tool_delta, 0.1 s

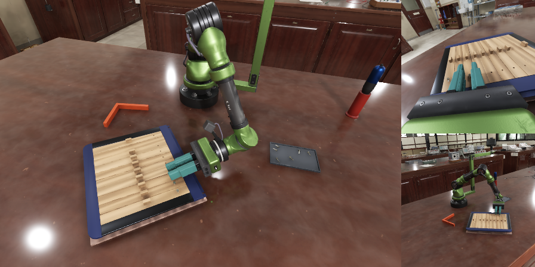R -65 458 369, -91 24 -34, -35 0 94, 18. Camera 508, 2 66 75, 100 -2 0

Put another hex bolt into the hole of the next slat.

R503500499500500500503
